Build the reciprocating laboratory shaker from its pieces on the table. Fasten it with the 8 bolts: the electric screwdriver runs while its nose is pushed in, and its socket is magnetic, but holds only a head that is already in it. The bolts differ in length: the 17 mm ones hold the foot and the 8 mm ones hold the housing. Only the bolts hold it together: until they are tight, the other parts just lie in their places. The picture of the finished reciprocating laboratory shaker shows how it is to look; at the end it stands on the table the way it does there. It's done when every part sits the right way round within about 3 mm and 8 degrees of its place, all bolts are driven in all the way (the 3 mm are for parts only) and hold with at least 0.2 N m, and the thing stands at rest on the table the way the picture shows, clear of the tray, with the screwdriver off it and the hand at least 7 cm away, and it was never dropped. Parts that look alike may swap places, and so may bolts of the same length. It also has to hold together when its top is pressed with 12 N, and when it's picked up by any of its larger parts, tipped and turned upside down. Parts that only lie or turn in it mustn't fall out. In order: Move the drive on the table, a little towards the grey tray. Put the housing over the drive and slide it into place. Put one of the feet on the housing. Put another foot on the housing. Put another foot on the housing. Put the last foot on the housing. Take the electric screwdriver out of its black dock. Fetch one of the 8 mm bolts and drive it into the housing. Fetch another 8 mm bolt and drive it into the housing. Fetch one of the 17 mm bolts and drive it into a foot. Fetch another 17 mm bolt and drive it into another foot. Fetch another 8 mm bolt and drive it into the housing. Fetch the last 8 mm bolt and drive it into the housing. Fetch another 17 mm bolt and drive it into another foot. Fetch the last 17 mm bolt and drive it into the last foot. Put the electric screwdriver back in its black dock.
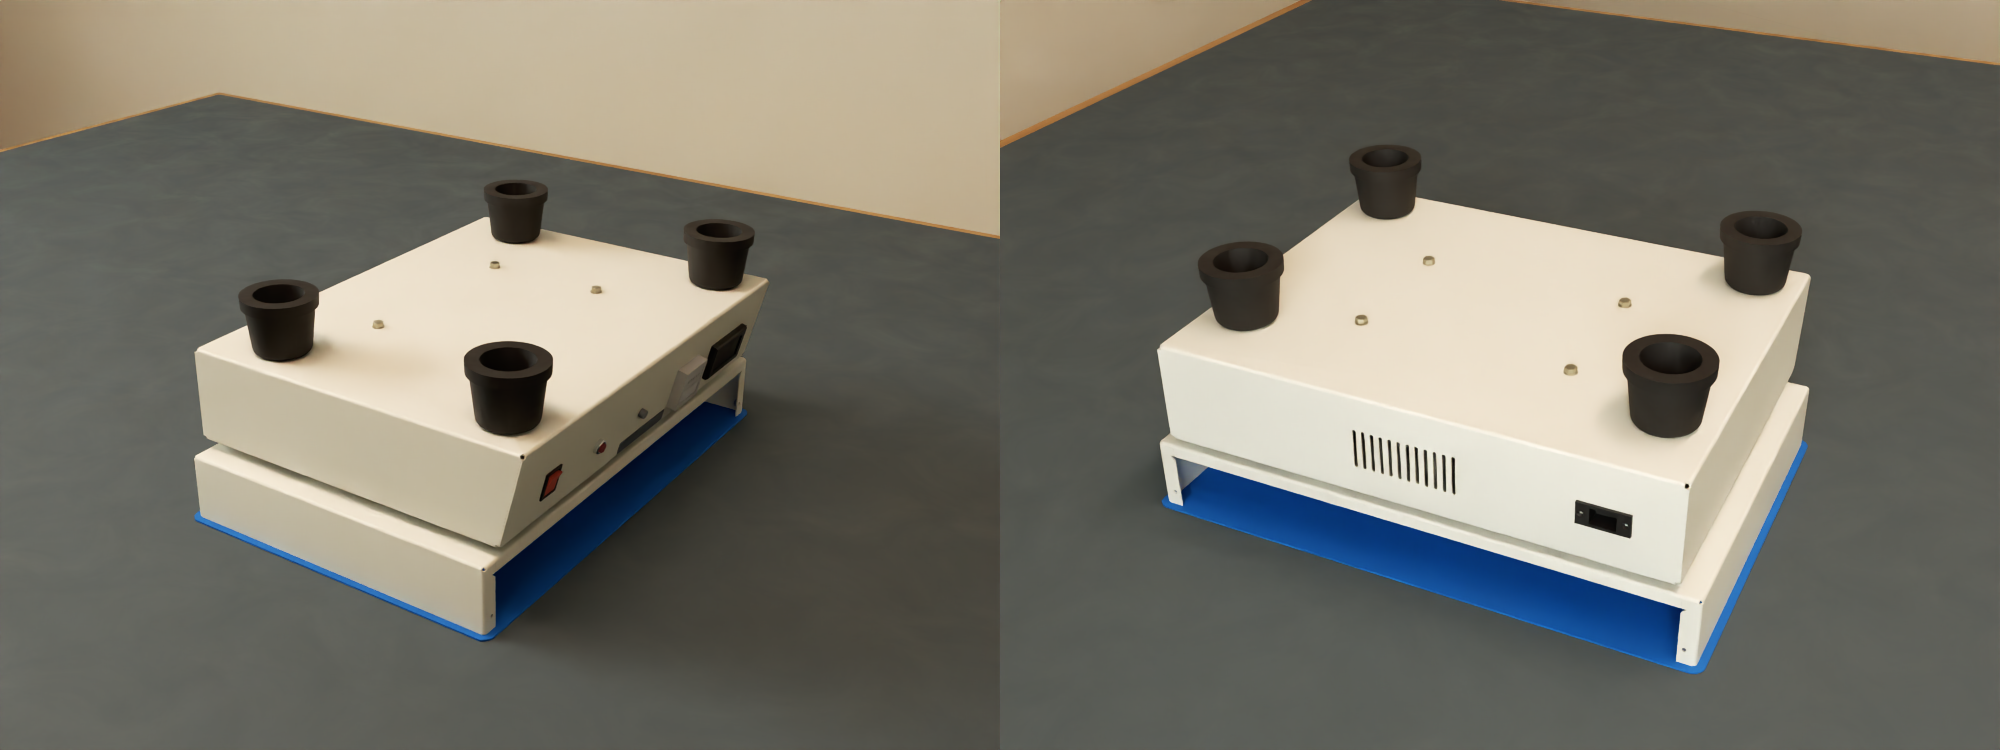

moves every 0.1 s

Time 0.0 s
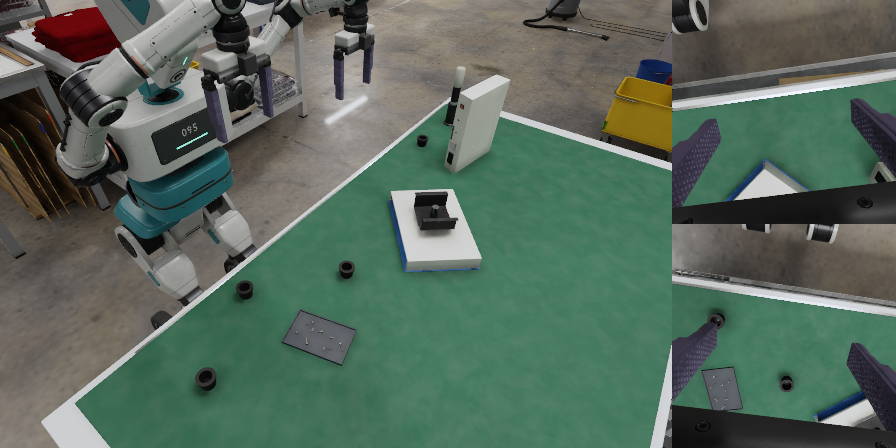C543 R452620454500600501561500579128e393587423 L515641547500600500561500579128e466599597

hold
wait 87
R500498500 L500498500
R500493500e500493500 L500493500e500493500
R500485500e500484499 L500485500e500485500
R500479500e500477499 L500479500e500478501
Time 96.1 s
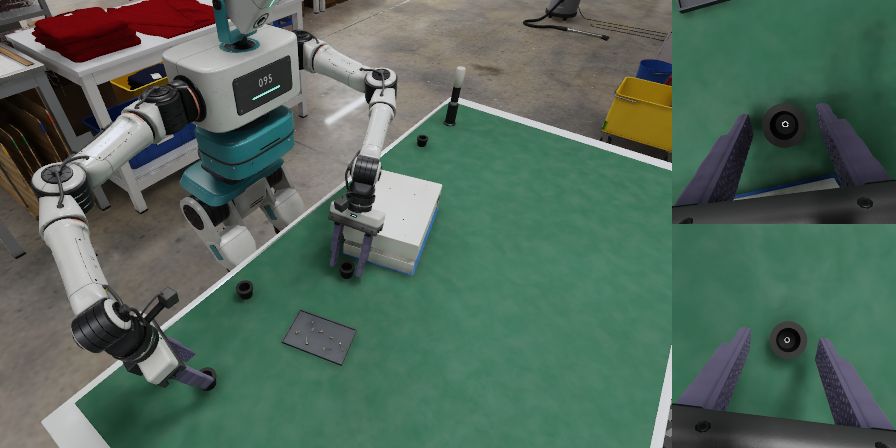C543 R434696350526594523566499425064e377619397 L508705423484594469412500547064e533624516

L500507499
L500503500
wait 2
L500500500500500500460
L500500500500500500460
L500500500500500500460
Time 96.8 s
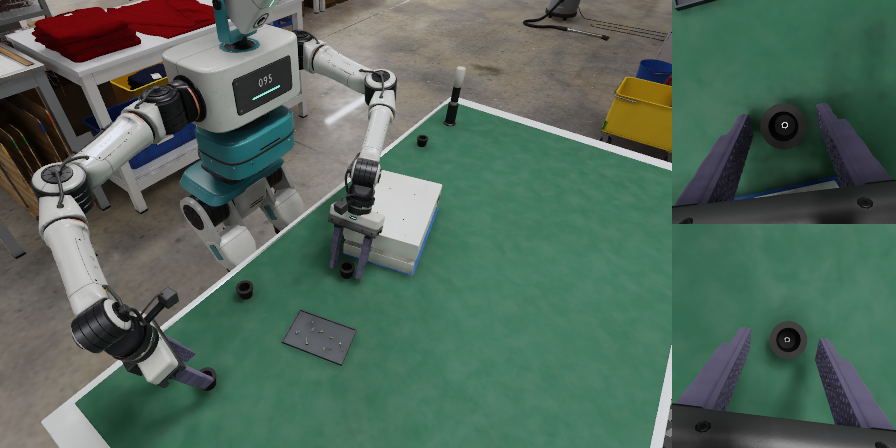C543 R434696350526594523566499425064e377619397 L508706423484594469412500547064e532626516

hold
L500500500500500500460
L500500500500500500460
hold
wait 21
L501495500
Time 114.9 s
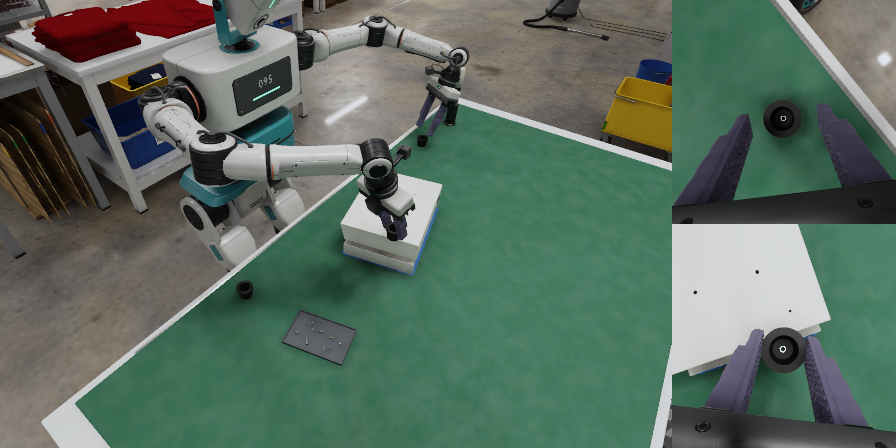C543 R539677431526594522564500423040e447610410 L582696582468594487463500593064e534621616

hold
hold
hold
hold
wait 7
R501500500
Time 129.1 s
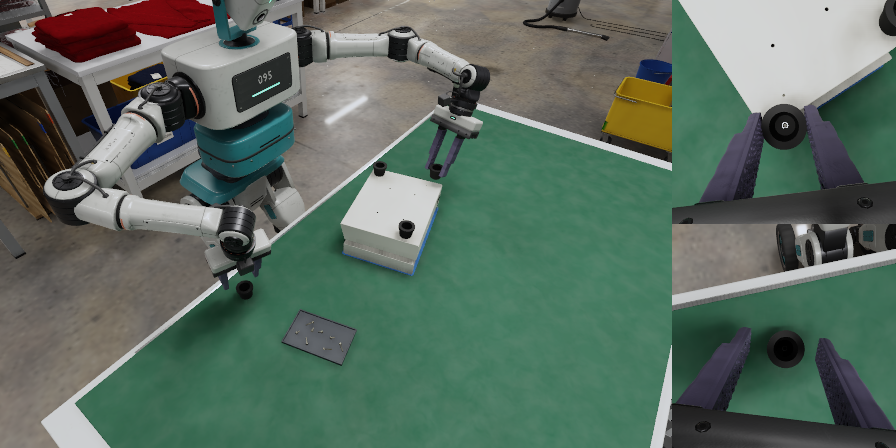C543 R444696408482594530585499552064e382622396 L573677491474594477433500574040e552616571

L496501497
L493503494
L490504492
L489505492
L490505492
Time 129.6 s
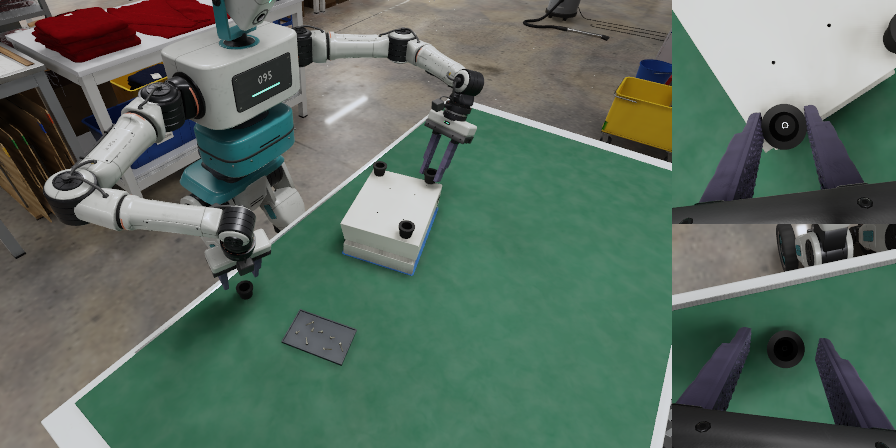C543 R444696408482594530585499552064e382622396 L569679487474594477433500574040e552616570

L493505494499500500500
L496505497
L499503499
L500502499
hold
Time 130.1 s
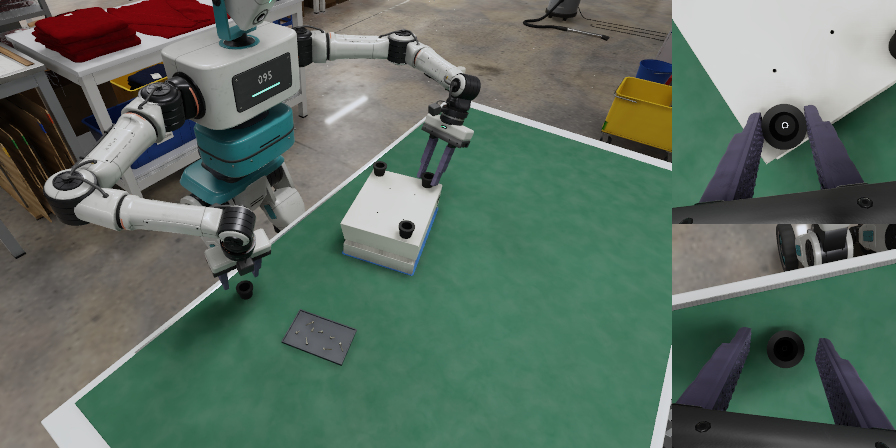C543 R444696408482594530585499552064e382622396 L567681486474594476433501574040e552617570

hold
hold
hold
hold
L499500501
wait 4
L499499500
hold
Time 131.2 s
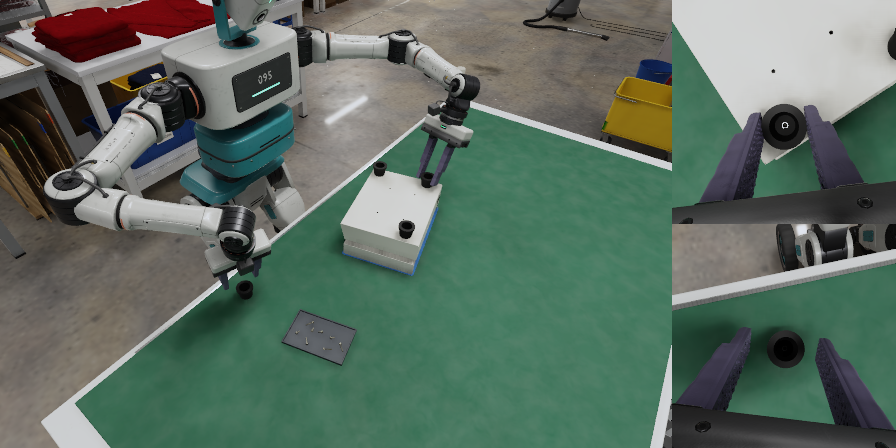C543 R444696408482594530585499552064e382622396 L567681486474594476433500574040e552617570

hold
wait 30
L500500500500500500524
R500503500
R500507500
R501511500
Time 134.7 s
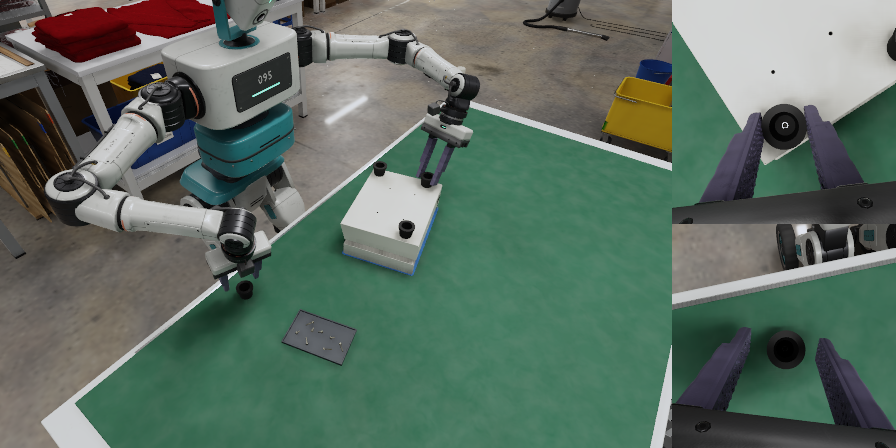C543 R444698408482594530585499552064e383622396 L567681486474594476433501574040e552617570

R502514501
R502516501
R502516500
R502512500
R500508500
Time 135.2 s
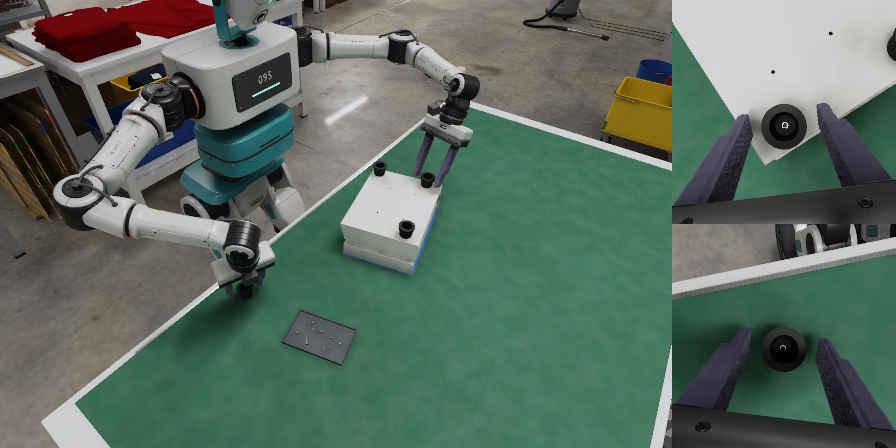C543 R445706409482594530585499552064e385625396 L567681486474594476433501574064e552617570

hold
hold
R501500500500500500460
R501500500500500500460
R500500500500500500460
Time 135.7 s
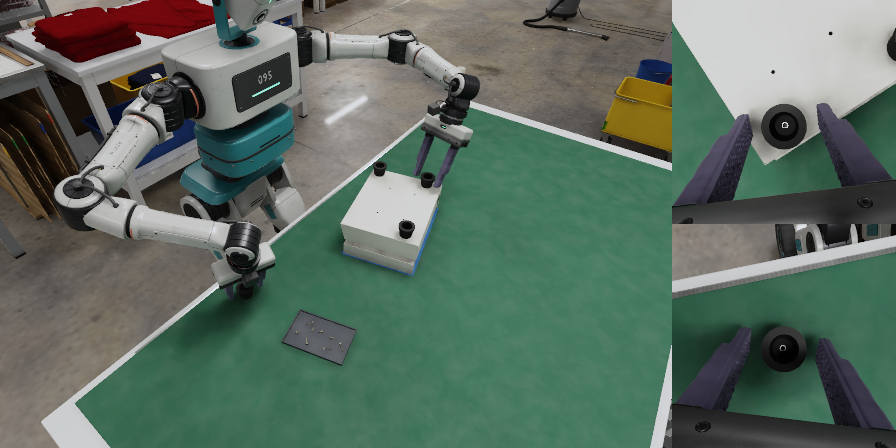C543 R445706409482594530585499552063e385625396 L567681486474594476433501574064e552617570

hold
R500500500500500500460
R500500500500500500490
R500500500500500500490
R500500500500500500490
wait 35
R500497500 L500498500
R501491501 L500494500
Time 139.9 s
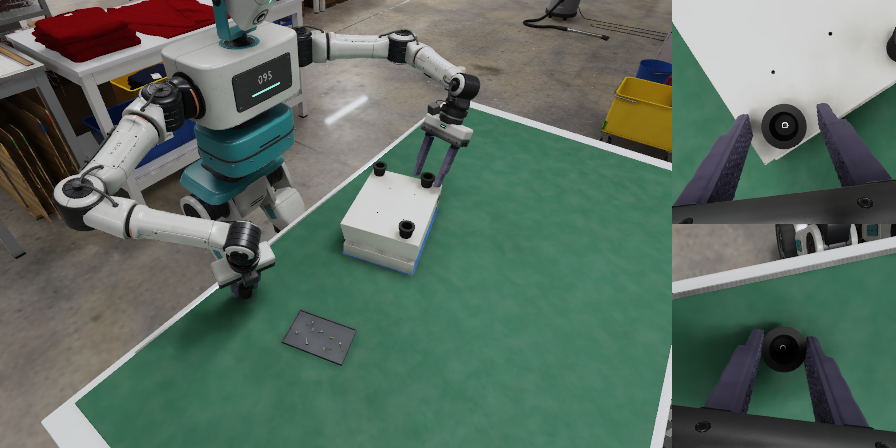C543 R445705409482594530585499552040e385625396 L567680486474594476433500574064e552617570

R506486503500501500500 L500487500
R513482506500502500500 L501480501500499500516
R522480511500503500500 L503478507500497499500
R531480516500504500500 L506480515499494499500
R537483519500505500500 L511485524499490498500
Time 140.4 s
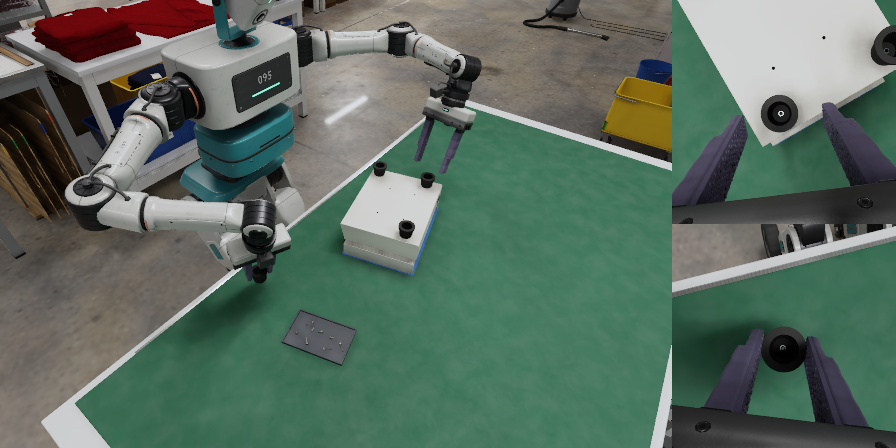C543 R457695414484594531588500547040e391624395 L569670491478594474428502570081e552614574

R541485520500506500500 L515491532498486498500
R541486520500506500500e537496499 L516497539497483498500
R542486521500506500500 L516500544497481497500e485500551
R543487521500507499500 L515501546497481497500
R543487521501507499500 L513502546497481497500
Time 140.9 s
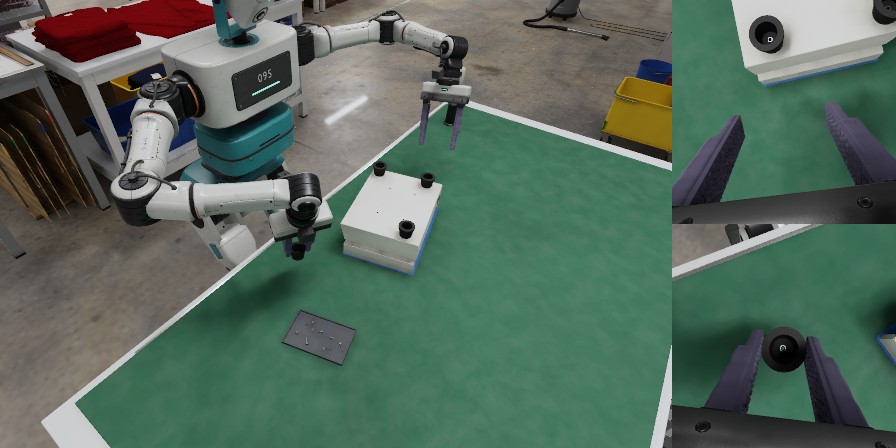C543 R478688425487594532593500537040e413621395 L577668511492593464411509544080e545613600

R543488520501506499500 L512503547497481497500
R543487520500506499500 L511500548497480497500
R542487521499506500500 L509500548496480498500
R542487521500506500500 L508500548496481498500
R539488520500506499500 L507500549496481497500e462505534
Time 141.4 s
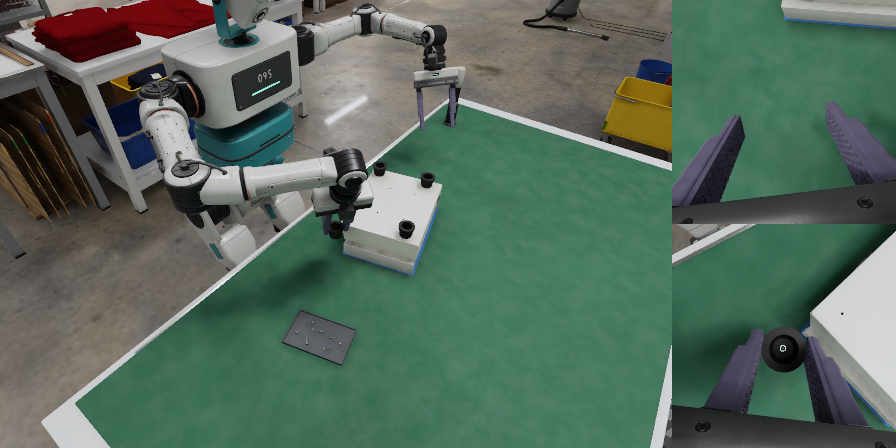C543 R504680438490593534597501525040e435620402 L583669541514590458402517503080e527615624

R534489517500505499500 L505500549496480497500
R526491513500504499500 L504500549495480497500e457505528
R518494508500503499500e513494509 L505500549495480497500
R509497504 L505501550494480497500e456505520
R503499502e502497501 L504502549493480496500
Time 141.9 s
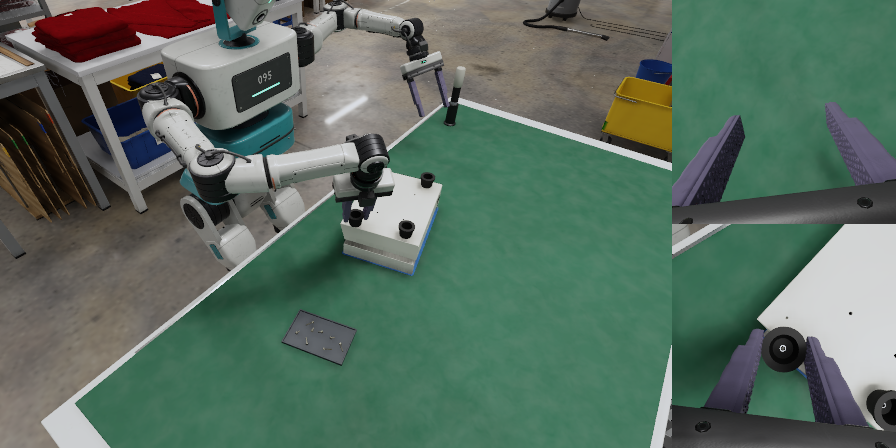C543 R514677443493594535598500520040e445618408 L585669569537583459410521463080e502616639

L505503550493479496500
L507500550493479495500e458505509
Re500501500 L508502550492479495500
L510502549490478494500e464508504
L512503548489477493500
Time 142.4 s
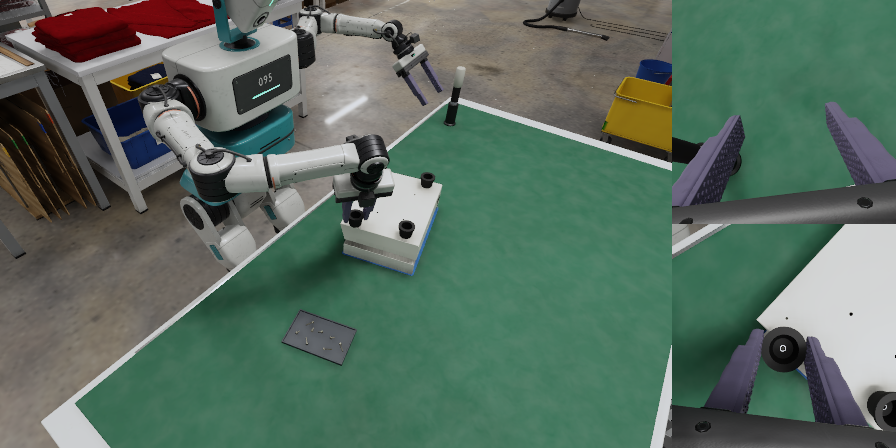C543 R515677443493594535598500520040e445618408 L590670596561572466436520426080e480622644

L515503546489477492500e475507500
L520505543488477492500
L525505540487477491500e492515498
L527505535488480490500
L526504527489483491500
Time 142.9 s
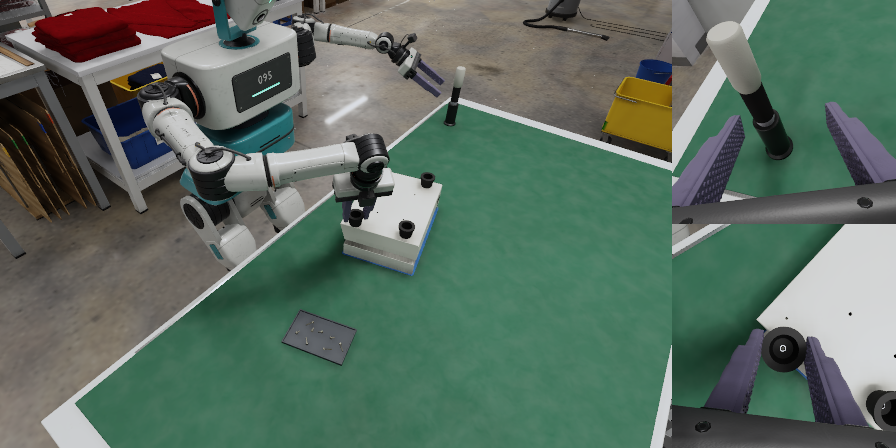C543 R514677443493594535598500520040e445617408 L602673618583553481473506404080e472628643

L521504519491486493500
L515502512494491495500
L509501507497495497500
hold
hold
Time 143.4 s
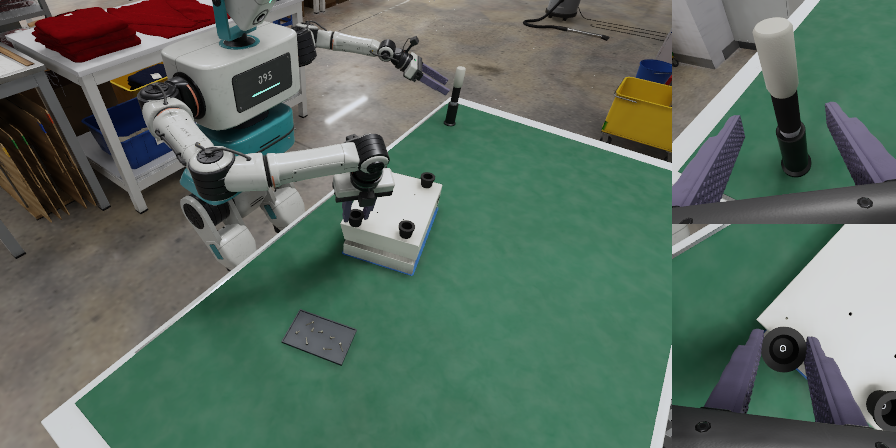C543 R514677443493594535598500520040e445617408 L608674623588546487486500401080e475634642

hold
hold
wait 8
R500501502
R499502505
R498503509
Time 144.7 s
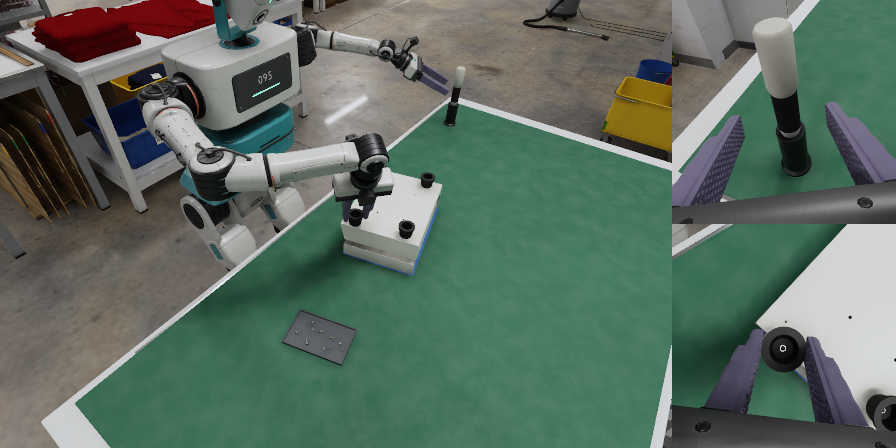C543 R514677445493594535598500520040e445617408 L608673623588546487486500401080e475634642

R497504513
R497505514
R498506513
R499506509
R499505505
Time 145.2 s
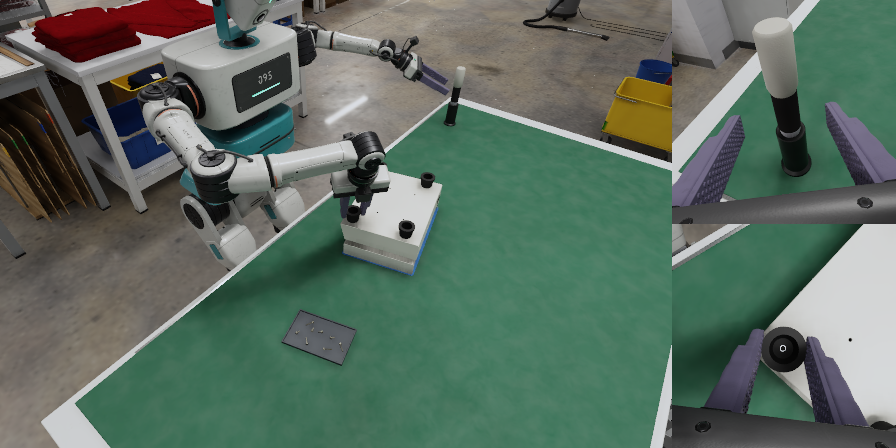C543 R513680451493594535598500520040e445619408 L608673623588546487486500401080e475634642

R499503502
R500502501
hold
R500500500
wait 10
R500500500499500500524
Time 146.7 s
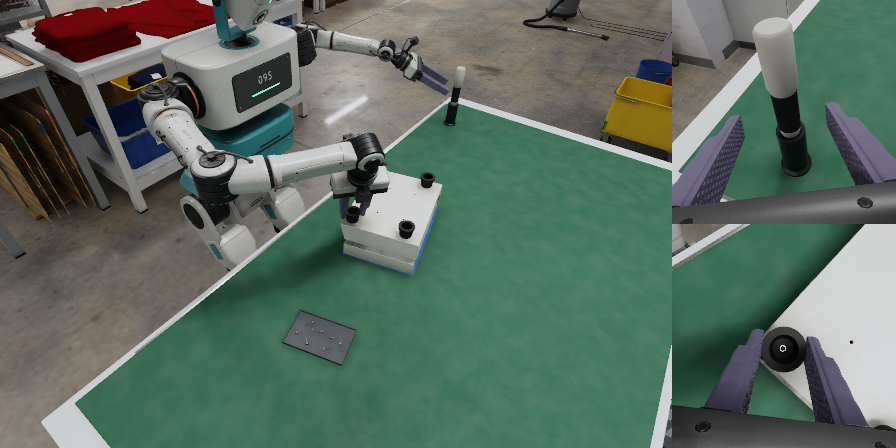C543 R513681451493594535598500520040e445619408 L608673623588546487486500401080e475634642

hold
R500500500500500500500
hold
R500500500
hold
R500499500
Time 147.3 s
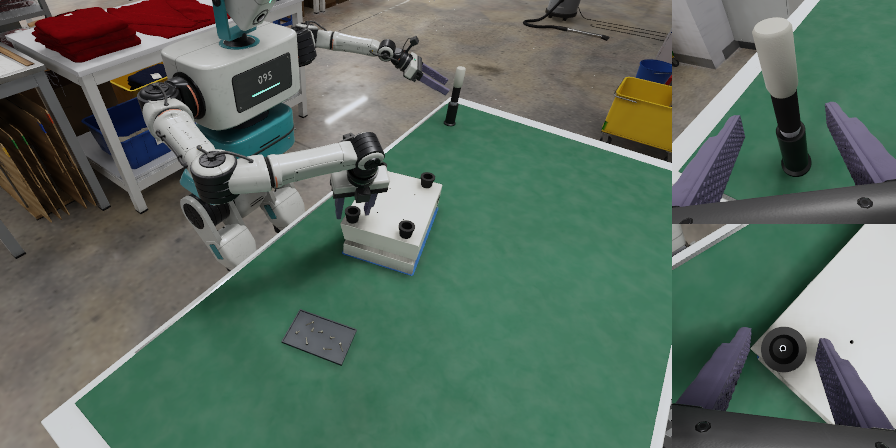C543 R513681451493594534598500520064e445619408 L608673623588546487486500401080e475634642

R500496500
R500491500
R500484499
R499480497500501500540
R497484491499503500540
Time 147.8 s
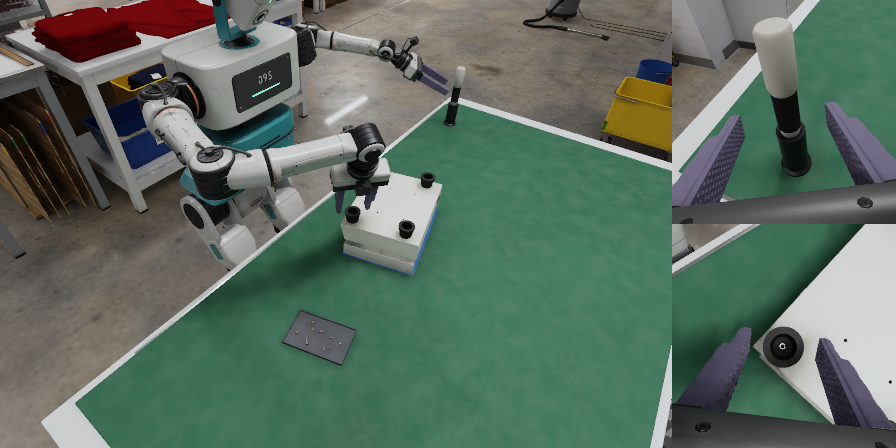C543 R513675451494594534598500519064e445616408 L608673623588546487486500401080e475634642

R495491483499506500540
R492502474499508501540
R490511466498510501540
R488516460497512501524
R486517457497513500500
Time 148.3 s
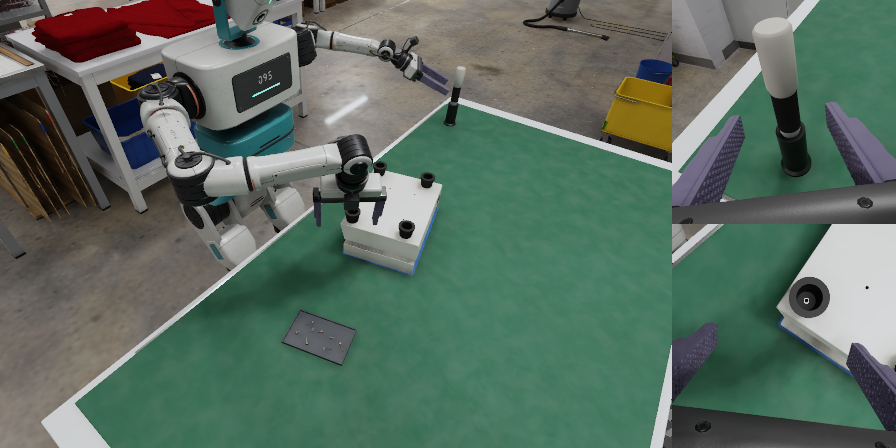C543 R508677435498595531600501502128e436617402 L608673623588546487485500401080e475634642

R485517455498513500500
R484516454498512500500
R485515454497512500500
R485514454497512500500
R486513453497512501500
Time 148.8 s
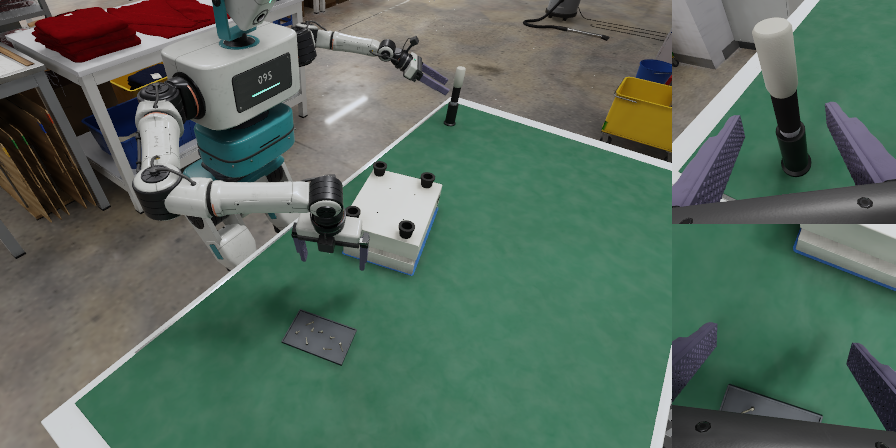C543 R500685409506596527598500478128e421620397 L608673623588546487485500401080e475634642

R487512453498512501500
R487513453497512500500
R487513455497511500500
R489512460497510501500
R491510466497508501500
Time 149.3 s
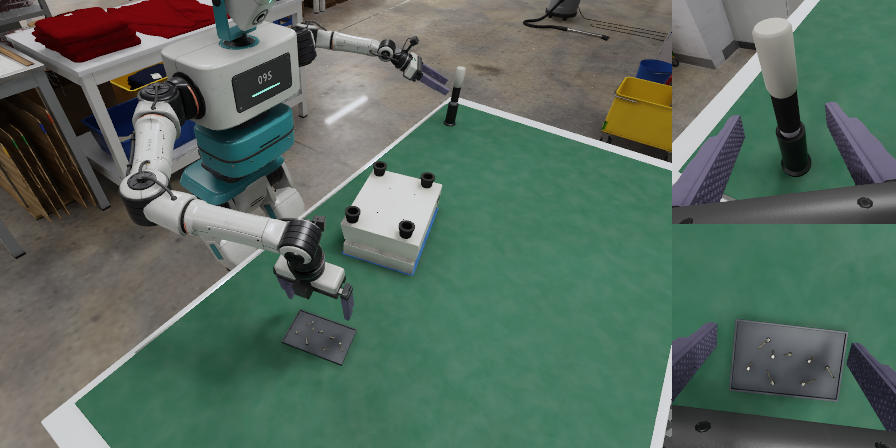C543 R493692384510597521591500457128e416622396 L608673623588546487486500401080e475634642

R494507476498506500500
R496504486499504500500
R498502493
hold
hold
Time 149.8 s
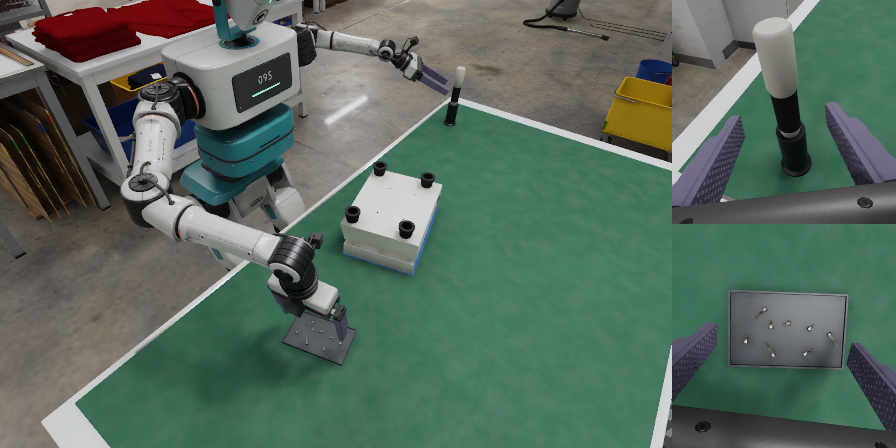C543 R491695377511598519588500452128e416623396 L608673623588546487486500401080e475634642

hold
hold
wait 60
L500500500500500500472
L503501500
L506503499
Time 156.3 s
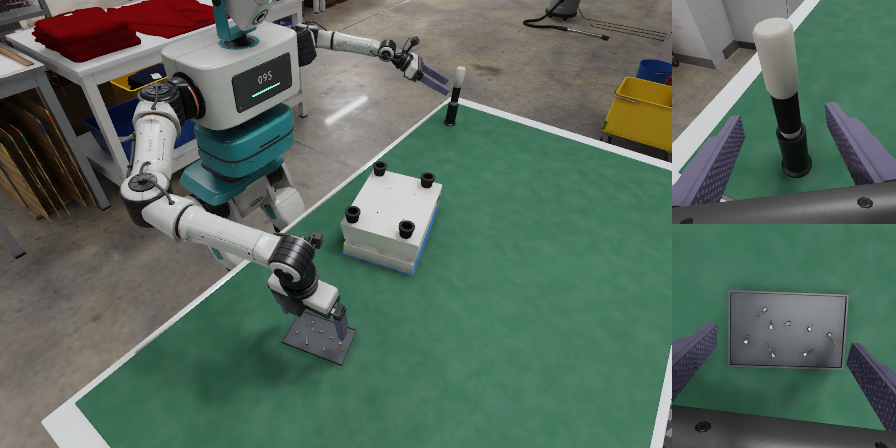C543 R491695377511598519588500452128e416623396 L609674623588546487486500401080e475634642

L510506497
L514508496
L516509496e516507497
L517509497
L516508498
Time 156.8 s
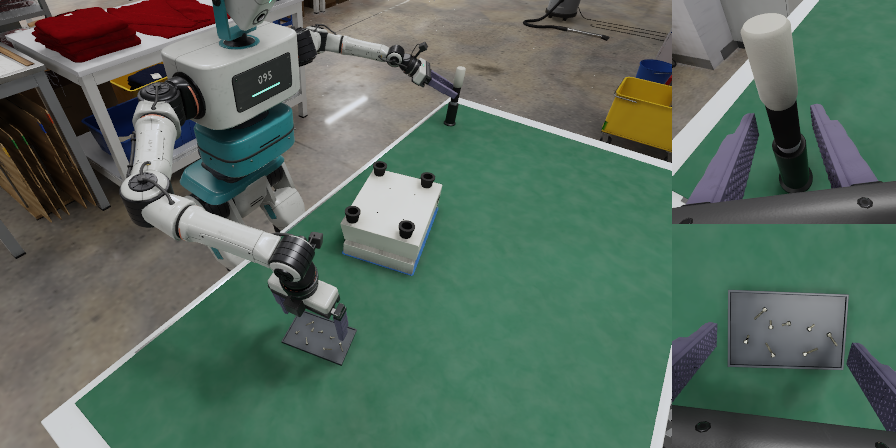C543 R491695377510598519588500452128e416623396 L617678621588546487485500401052e483636641

L513507498
L509505499
L506504500
L504502500
hold
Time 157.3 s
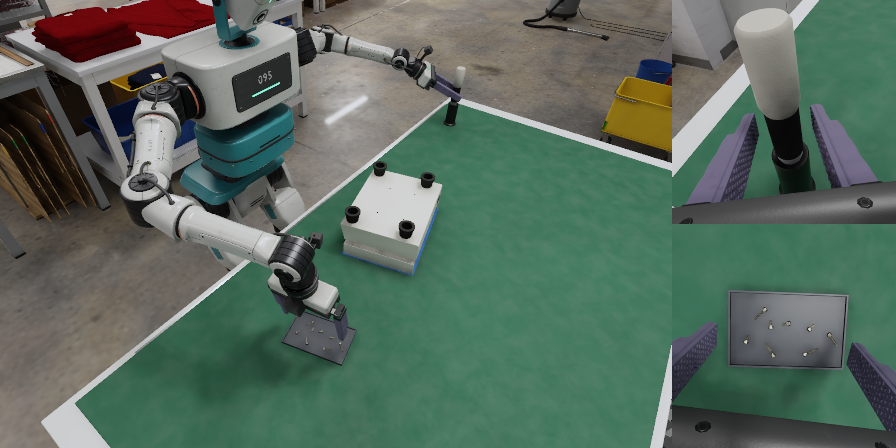C543 R491695377510598519588500452128e416623396 L621681621588546487485500401052e489636640

hold
L499500500500500500460
L500500500500500500460
L500500500500500500460
L500500500500500500462
L500500500
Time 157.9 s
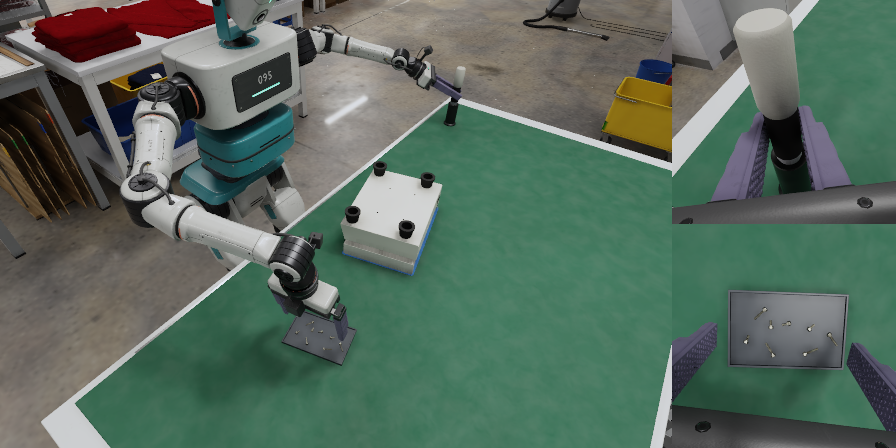C543 R491695377510598519588500452128e416623396 L621681620588546487485500401030e489636640

hold
hold
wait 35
R500500501499501500460 L500499500
R501500502499504501460 L500497500
R502500503499509502460 L500494500
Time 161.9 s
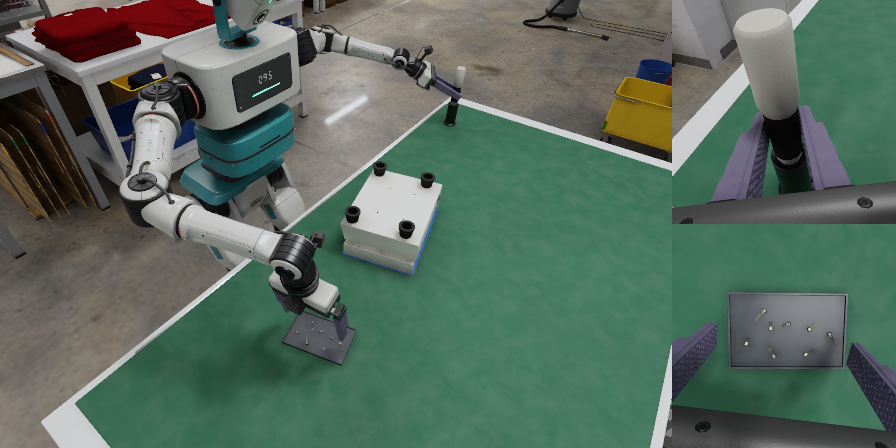C543 R491695378510598517585500448128e416623396 L621680621588546487485500401030e489636640

R503499506497516503500 L500488500
R504499508496522503500 L500483500
R505499509495527503460 L499476500
R506500509495531504460 L499471499
R506500508496533503460e504493500 L500467500e498497501
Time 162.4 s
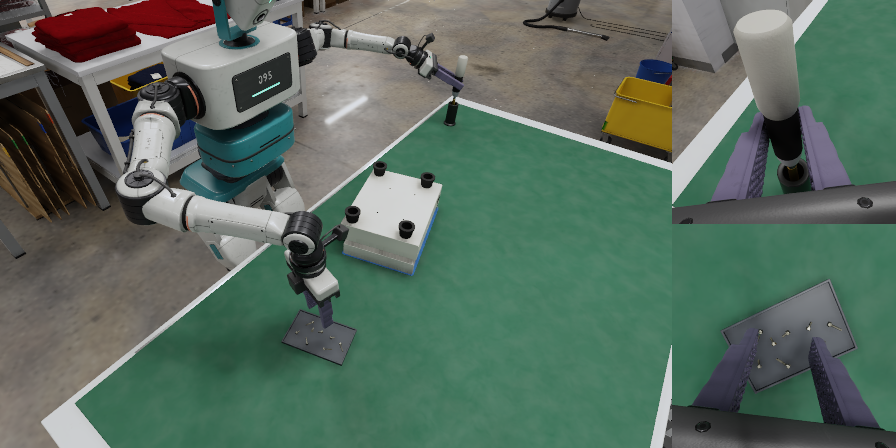C543 R494694382509600504550499414040e415621395 L621669621588546487486500401030e488633641

R506500507496533502460 L501465500
R507500505496533501500 L500464499
R507500503497533500500 L500465497
R506500501498533499500 L498469492500502499500
R505501500498533498500 L495474483500503499500e501500500
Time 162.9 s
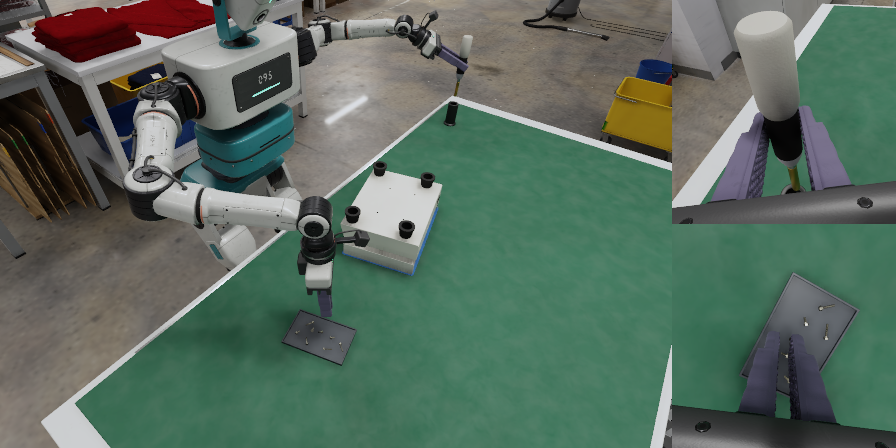C543 R498694384506600493489494401010e418619396 L620651618588546485484500401030e488630642

R505502499498534498500 L492481473500505499500
R506501498498534498500 L489487462500507499500
R505501497499533497500 L486492455500509500500
R504502497500533496500 L485495451500510500500e502501499
R504502496500533496500 L484495449499510500500
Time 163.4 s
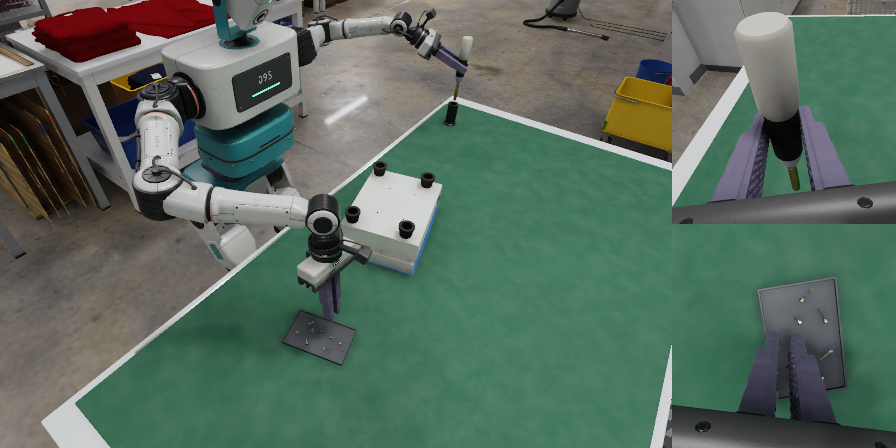C543 R500695382505599487431494428010e422620397 L614645595585546473469500405030e488630642

R505502496500533496500 L484495449499510500500
R504503496501533496500 L484496450500510500500e509499499
R503503496502533496500e506501502 L484495450500510500500
R503502496502533496500 L484494449500510500500e513497497
R503502496502533496500 L483493449500510500500
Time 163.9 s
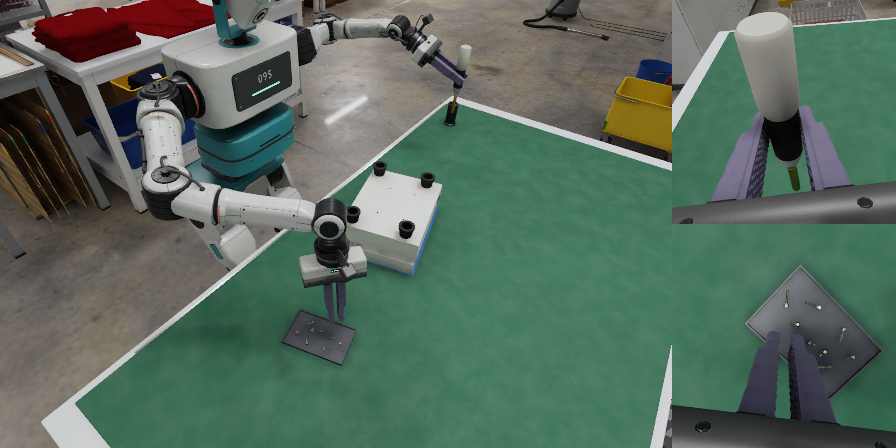C543 R503697380503599487401501484010e425621398 L605643566578546457452500412030e493628641

R502504496503533497500 L483495450500509500500
R502503496503533497500 L483493450500510500500e520495494
R502504497503533497500 L483493450500510500500
R502503498503533497500 L483493450499510500500
R501503497504533497500 L482493449499510500500
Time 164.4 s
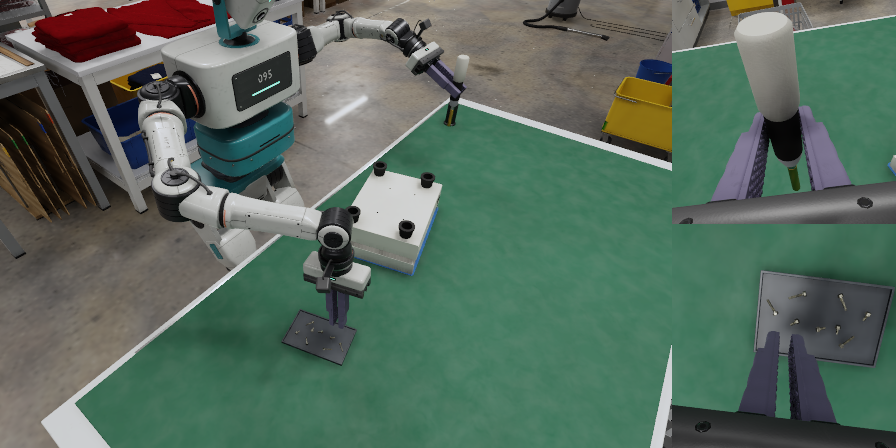C543 R504698378502600491409505541010e429623399 L596640541570546445438500422030e505624637

R500504498504533498500 L483492449500510499500
R500505499504533499500 L483493449500510499500e530490484
R500505500505532499500 L482494450500510500500
R499504500505528499500 L482493451499511500500
R500503500504523500500 L481493451499511500500
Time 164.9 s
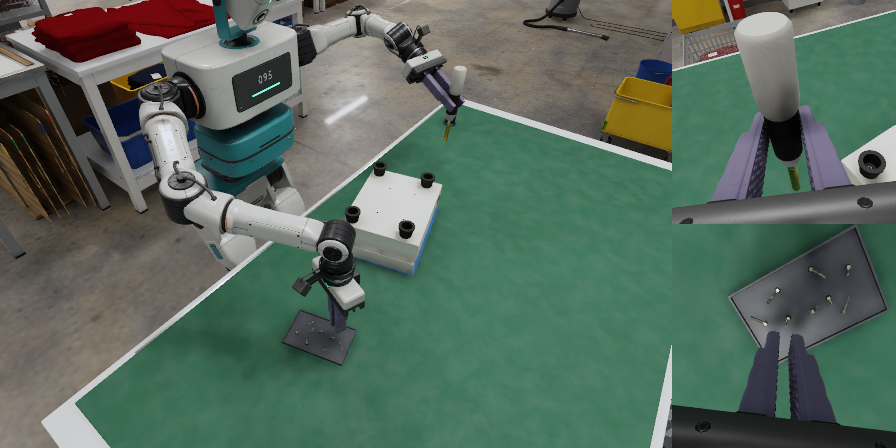C543 R503701378501600500453501588010e431625401 L586636510556546431422500437030e522617628

R500502500502517500500 L482494451500511500500
R500501500501511500500 L482495451500511500500
L480495451499511500500
L480495451499511499500
L480495451500512499500e522484466
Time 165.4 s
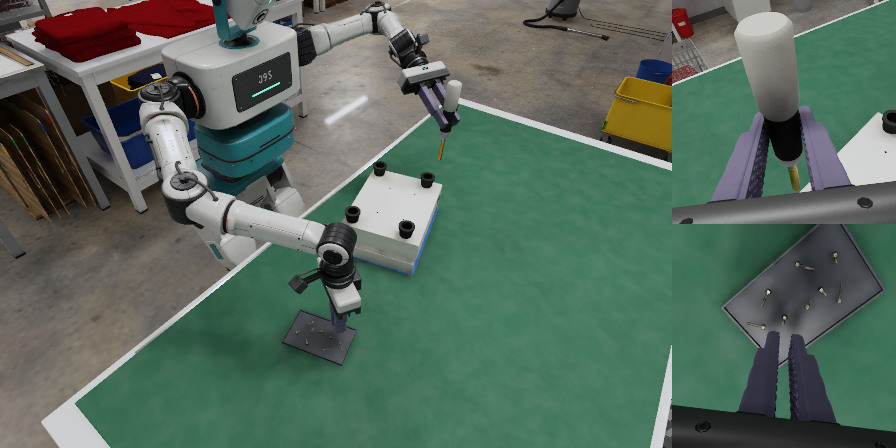C543 R504701378501600501465499594010e432626401 L575634482540546421411500455030e537610612

L479494451500512500500
L479494452499512500500
L479496452499513500500
L479497452500514499500e513488461
Re500496499 L479498453500514499500
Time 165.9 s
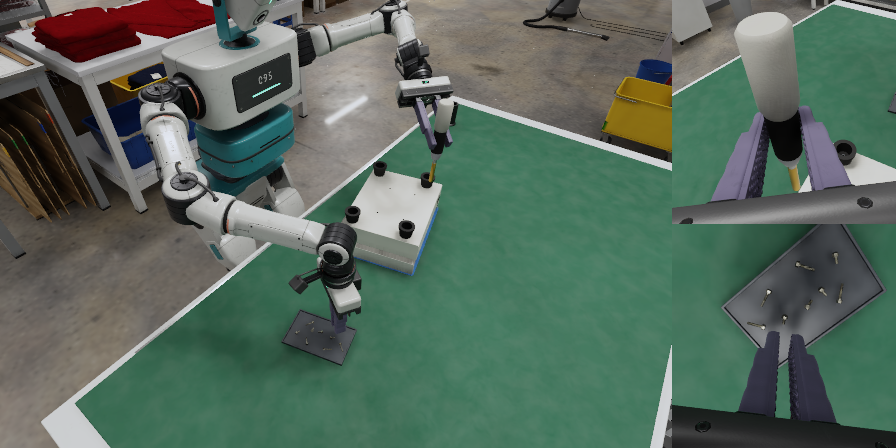C543 R504702378501600501465499594010e432626401 L563633454519546413402500479030e547602590

L479499454499514500500
L478501455499515500500e508500459
L478503455499516499500
L476505456499516500500
L475509457500517500500
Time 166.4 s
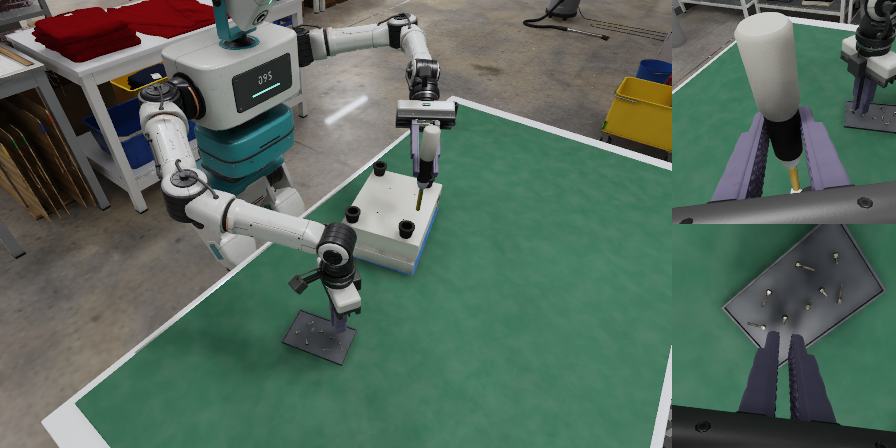C543 R504701378501600501465499594010e432625401 L551635431495547412400500506030e551605566

L475511458499519499500
L474516461499520500500
L474519465499521500500
L476520471499520500500
L479519477499516500500
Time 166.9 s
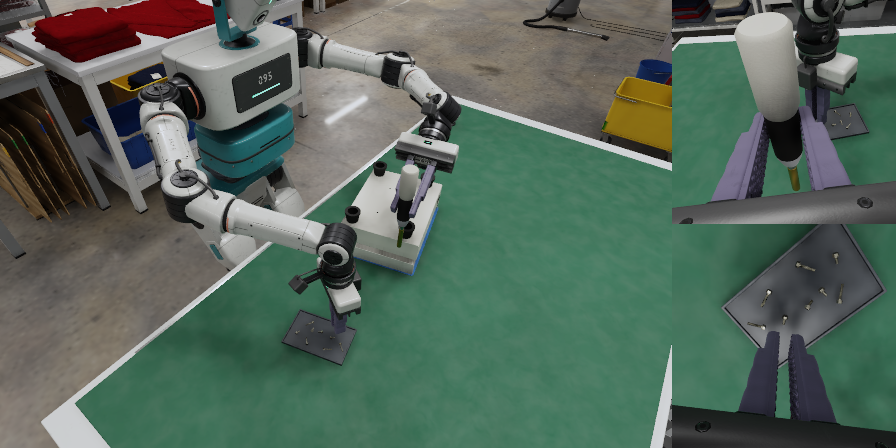C543 R504702378501600501465499594010e432625401 L536646409458546422412499547030e546621537

L484514485499511499500
L490509491500507499500
L496504496500503500500
hold
L501499501
